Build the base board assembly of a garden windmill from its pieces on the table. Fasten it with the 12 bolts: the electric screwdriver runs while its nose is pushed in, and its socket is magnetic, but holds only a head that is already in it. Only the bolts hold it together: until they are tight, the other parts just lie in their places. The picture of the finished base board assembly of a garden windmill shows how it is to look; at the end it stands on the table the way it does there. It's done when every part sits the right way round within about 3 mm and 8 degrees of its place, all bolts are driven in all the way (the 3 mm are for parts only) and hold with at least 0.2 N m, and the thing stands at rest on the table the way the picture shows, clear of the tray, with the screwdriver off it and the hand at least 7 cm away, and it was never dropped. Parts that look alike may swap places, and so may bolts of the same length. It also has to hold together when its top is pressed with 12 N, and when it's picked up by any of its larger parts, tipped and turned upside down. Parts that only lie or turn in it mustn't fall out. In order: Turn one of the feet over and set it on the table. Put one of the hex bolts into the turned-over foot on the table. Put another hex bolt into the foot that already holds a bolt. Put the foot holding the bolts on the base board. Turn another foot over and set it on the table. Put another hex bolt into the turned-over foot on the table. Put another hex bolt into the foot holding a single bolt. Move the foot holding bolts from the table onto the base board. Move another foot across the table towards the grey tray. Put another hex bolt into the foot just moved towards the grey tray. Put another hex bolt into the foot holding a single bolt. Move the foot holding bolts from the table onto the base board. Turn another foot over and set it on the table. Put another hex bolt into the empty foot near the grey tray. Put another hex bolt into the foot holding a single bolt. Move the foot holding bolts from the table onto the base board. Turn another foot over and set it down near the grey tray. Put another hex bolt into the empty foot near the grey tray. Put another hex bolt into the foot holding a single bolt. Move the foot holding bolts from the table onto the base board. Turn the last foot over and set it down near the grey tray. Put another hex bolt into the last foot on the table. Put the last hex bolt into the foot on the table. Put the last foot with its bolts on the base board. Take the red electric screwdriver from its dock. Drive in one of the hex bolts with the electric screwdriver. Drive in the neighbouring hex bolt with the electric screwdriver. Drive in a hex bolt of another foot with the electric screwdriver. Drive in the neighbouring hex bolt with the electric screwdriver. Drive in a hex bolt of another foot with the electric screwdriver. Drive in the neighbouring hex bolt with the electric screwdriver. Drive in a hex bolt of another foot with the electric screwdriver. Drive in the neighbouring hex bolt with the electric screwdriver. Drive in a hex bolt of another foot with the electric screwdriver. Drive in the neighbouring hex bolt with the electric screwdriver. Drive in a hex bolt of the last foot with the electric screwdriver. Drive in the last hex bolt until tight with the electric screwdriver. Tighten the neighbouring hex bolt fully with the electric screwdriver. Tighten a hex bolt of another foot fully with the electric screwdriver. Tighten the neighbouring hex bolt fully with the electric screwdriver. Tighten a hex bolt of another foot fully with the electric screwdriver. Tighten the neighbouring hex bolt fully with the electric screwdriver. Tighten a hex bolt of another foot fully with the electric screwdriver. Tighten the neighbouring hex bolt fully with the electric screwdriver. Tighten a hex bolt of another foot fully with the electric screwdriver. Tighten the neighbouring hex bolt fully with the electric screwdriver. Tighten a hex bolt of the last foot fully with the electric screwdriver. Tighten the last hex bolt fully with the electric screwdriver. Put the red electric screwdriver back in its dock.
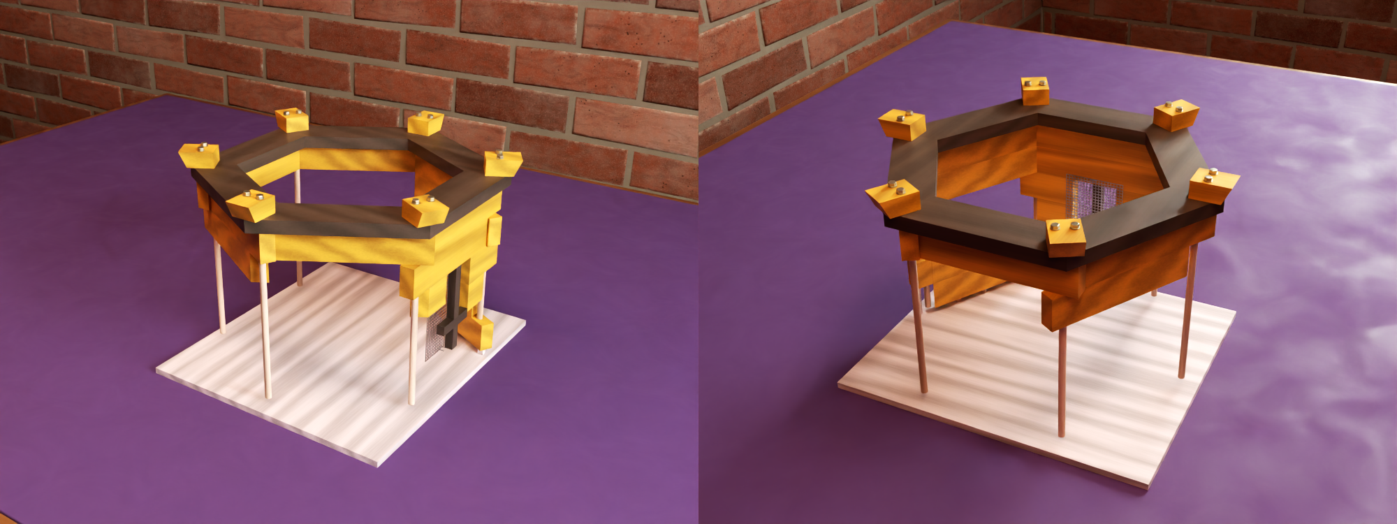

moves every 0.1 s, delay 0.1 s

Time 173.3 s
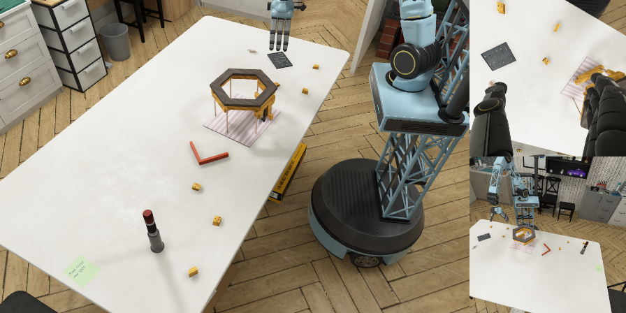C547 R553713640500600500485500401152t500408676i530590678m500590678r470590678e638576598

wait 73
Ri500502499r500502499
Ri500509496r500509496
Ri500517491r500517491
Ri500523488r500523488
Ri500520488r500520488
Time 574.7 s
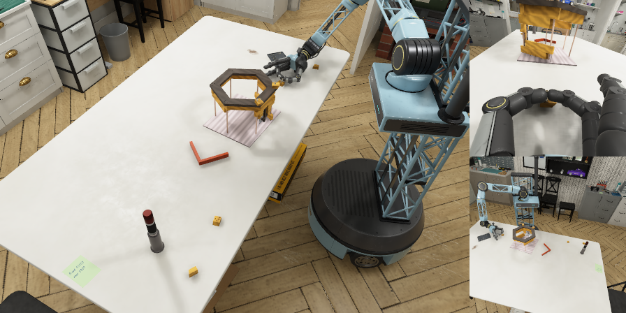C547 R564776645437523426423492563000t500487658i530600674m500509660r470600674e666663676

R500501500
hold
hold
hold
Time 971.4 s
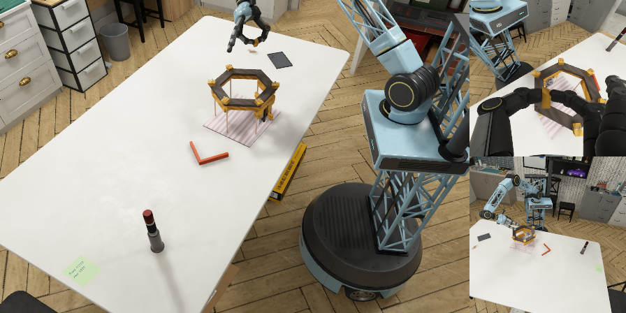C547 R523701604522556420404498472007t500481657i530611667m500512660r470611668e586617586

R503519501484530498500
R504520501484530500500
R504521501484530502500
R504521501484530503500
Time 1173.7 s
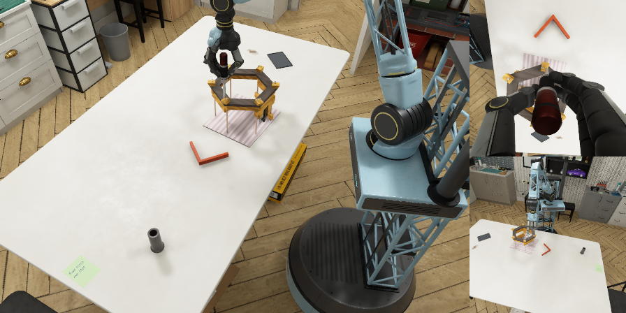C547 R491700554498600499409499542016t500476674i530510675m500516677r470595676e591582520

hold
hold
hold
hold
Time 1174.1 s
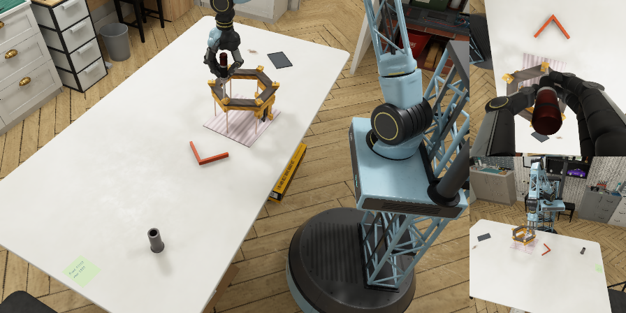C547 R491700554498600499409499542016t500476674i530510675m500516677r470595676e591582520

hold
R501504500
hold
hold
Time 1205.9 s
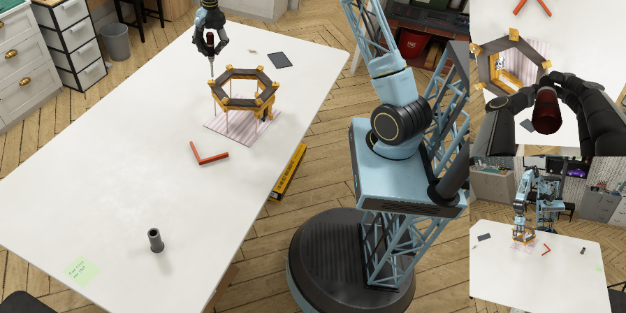C547 R478696585499600501409499542016t500476674i530510675m500515677r470595676e580597537

R500503501499500501500
R500502500
R501501500
R500502499
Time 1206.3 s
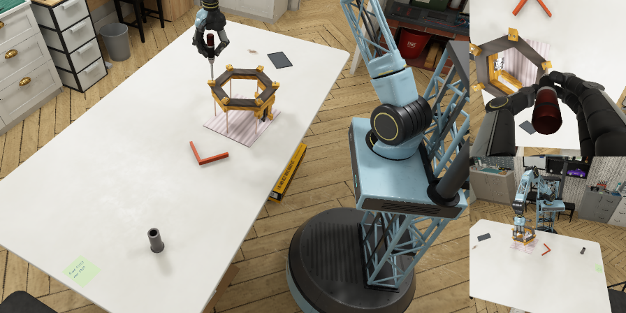C547 R478698585498600499409498542016t500476674i530510675m500515677r470595676e580598538

R500502499
R500502500
R500502500
R500503500i500489495
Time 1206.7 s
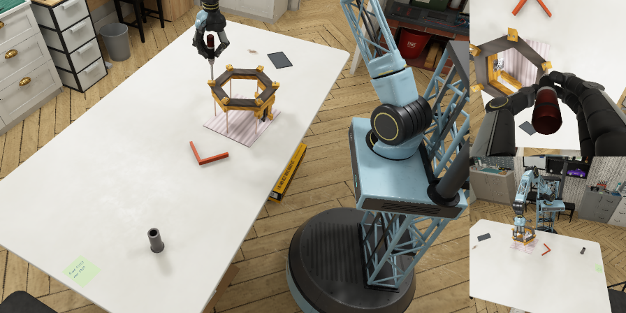C547 R478699585498600499409498542016t500476674i530510675m500515677r470595676e580598538

R500503500
R500504500
hold
hold
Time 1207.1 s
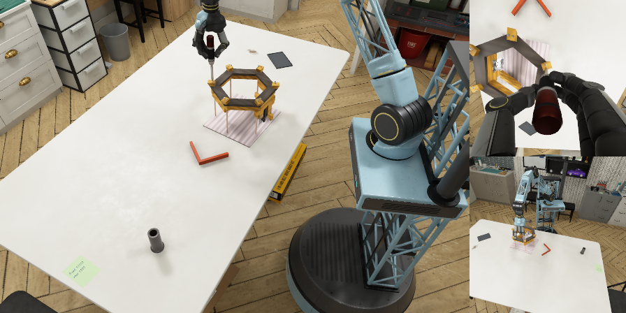C547 R478700585498600499409498542016t500477674i530510675m500515677r470595676e580598538

R501504500
hold
R500504501
R500504500
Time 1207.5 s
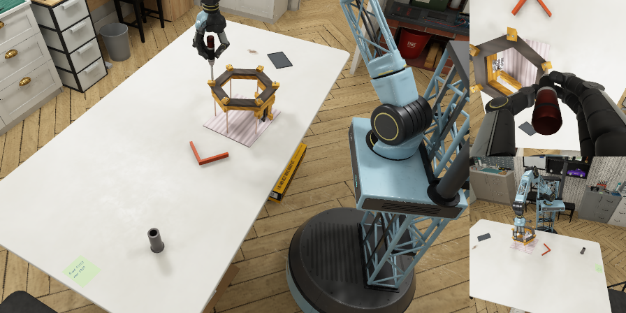C547 R478700585498600499409498542016t500477674i530510675m500515677r470595676e580598538

R500505500
hold
hold
hold
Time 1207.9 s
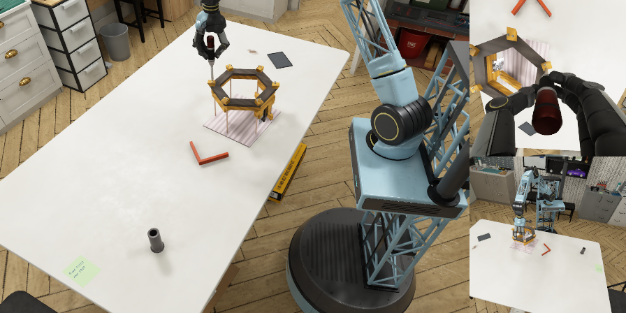C547 R478700585498600499409498542016t500477674i530510675m500515677r470595676e580599538

R500505499
hold
hold
hold
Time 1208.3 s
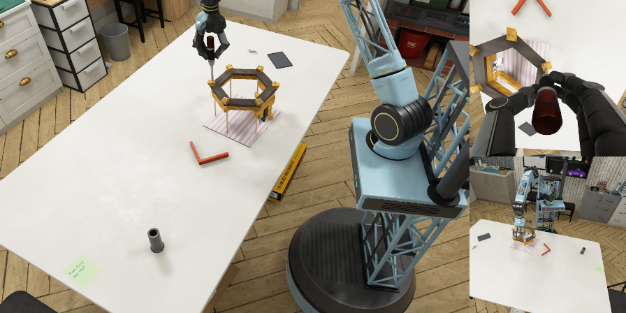C547 R478700585498600499409498542016t500477674i530510675m500515677r470595676e580599538

hold
hold
hold
hold
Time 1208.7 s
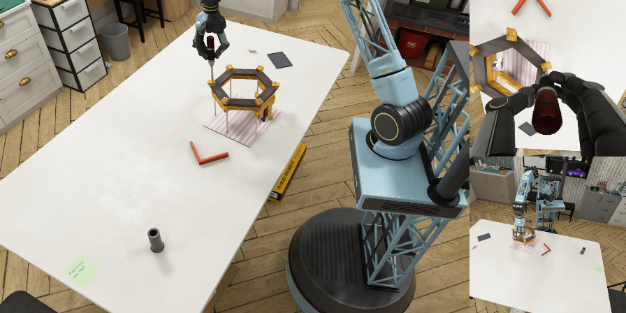C547 R478700585498600499409498542016t500477674i530510675m500515677r470595676e580599538

hold
R500504500
hold
R500505500
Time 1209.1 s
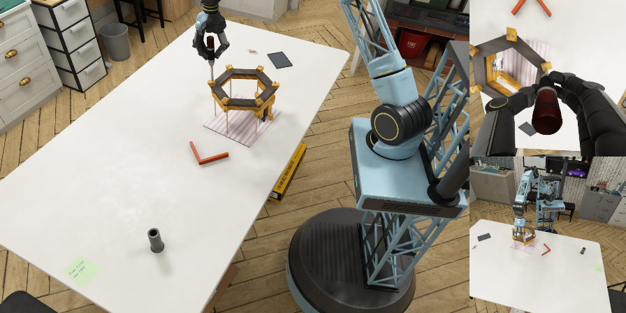C547 R478701585498600499409498542016t500477674i530510675m500515677r470595676e580599538

hold
hold
hold
hold
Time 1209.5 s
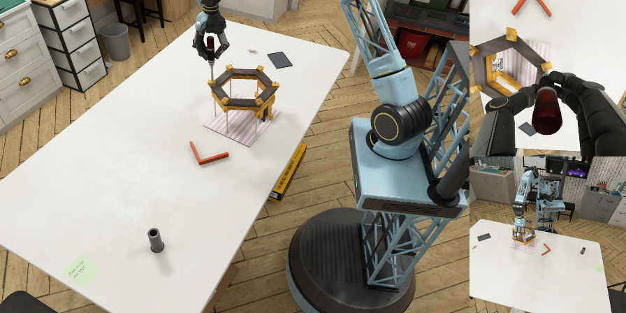C547 R478701585498600499409498542016t500477674i530510675m500515677r470595676e580599538

hold
hold
hold
hold
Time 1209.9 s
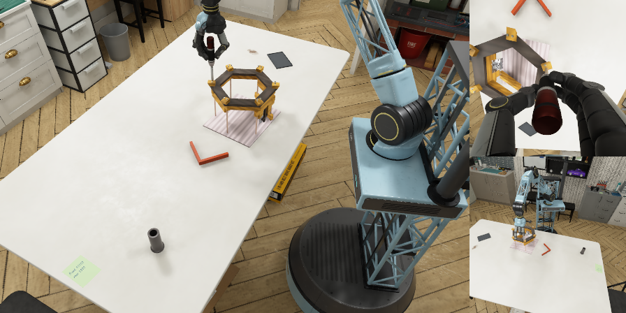C547 R478701585498600499409498542016t500477674i530510675m500515677r470595676e580599538

hold
hold
hold
hold
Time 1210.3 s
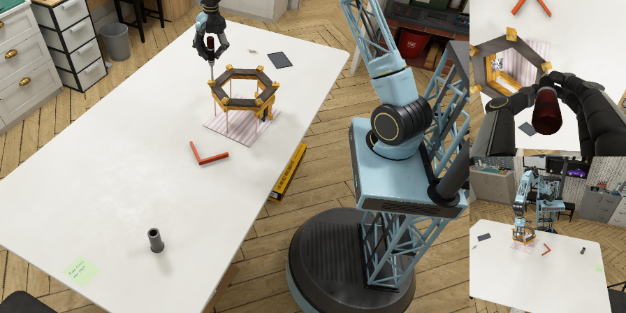C547 R478701585498600499409498542016t500477674i530510675m500515677r470595676e580599538

hold
hold
hold
hold
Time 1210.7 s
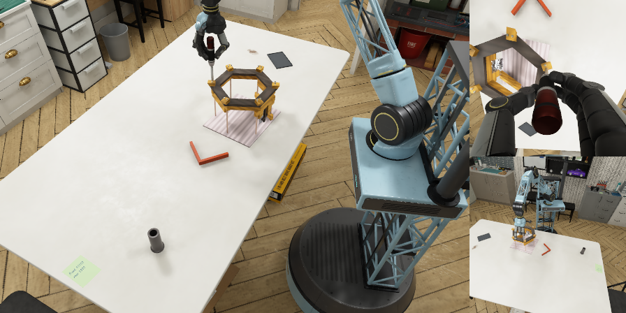C547 R478701585498600499409498542016t500477674i530510675m500515677r470595676e580599538

hold
hold
hold
hold
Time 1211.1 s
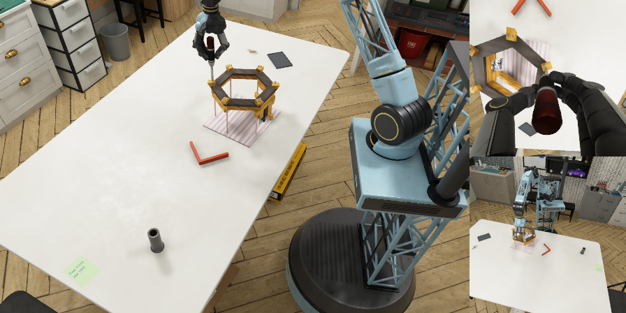C547 R478701585498600499409498542016t500477674i530510675m500515677r470595676e580599538

hold
hold
hold
hold
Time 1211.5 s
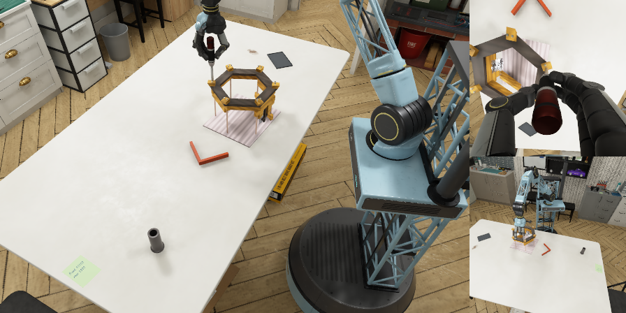C547 R478701585498600499409498542016t500477674i530510675m500515677r470595676e580599538

hold
hold
hold
hold
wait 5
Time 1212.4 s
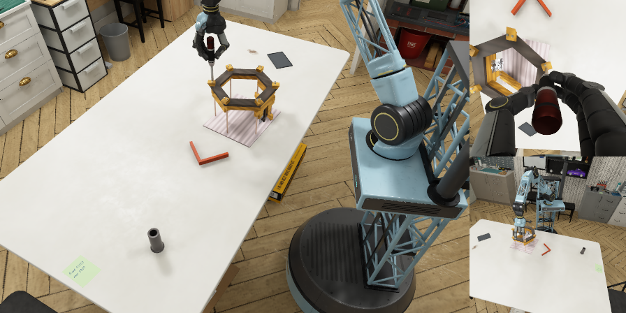C547 R478701585498600499409498542016t500477674i530510675m500515677r470595676e580599538

hold
hold
R500500500
R500495500
R502489502
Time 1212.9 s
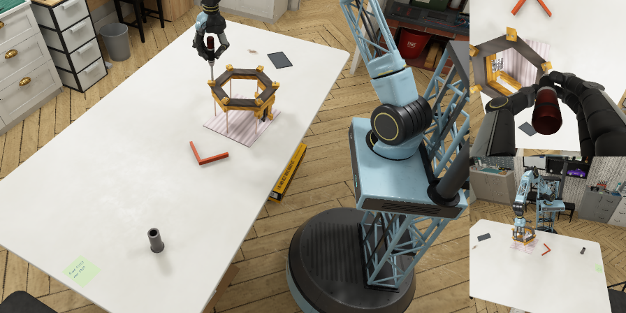C547 R478701585498600499409498542016t500477674i530510675m500515677r470595676e580599538

R505481507t500520491
R512478515
R518484527
R524491536
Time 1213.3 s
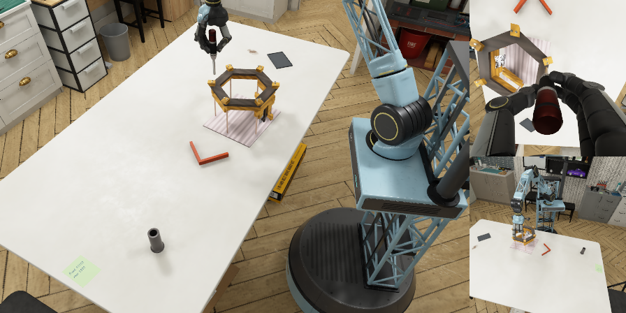C547 R481694589498600500409498542016t500477674i530510675m500515677r470595676e582597537

R527497539e515504515
R525500536
R520502531
R514504523
